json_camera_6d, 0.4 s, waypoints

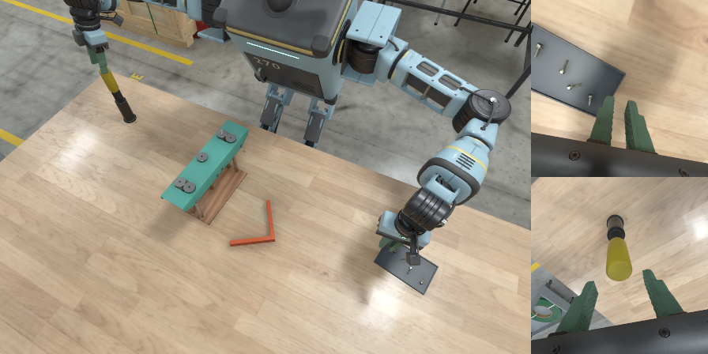R -528 -356 1022, -14 66 74, 68 61 -42, 58. L 324 180 856, -7 54 84, -93 -34 14, 15. Base. Camera 901, -2 -54 -84
{"right": {"position": [-0.528, -0.356, 1.022], "rotation": [0.724, -0.444, 0.528, 0.676, 0.609, -0.415], "gripper": 0.058}, "left": {"position": [0.324, 0.180, 0.856], "rotation": [-0.366, 0.770, -0.523, -0.928, -0.344, 0.143], "gripper": 0.015}, "base": [0.000, 0.000, 0.000]}

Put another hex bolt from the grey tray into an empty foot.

{"right": {"position": [-0.528, -0.357, 1.022], "rotation": [0.724, -0.444, 0.528, 0.676, 0.610, -0.415], "gripper": 0.058}, "left": {"position": [0.366, 0.197, 0.888], "rotation": [-0.377, 0.781, -0.498, -0.926, -0.303, 0.227], "gripper": 0.015}, "base": [0.000, 0.000, 0.000]}
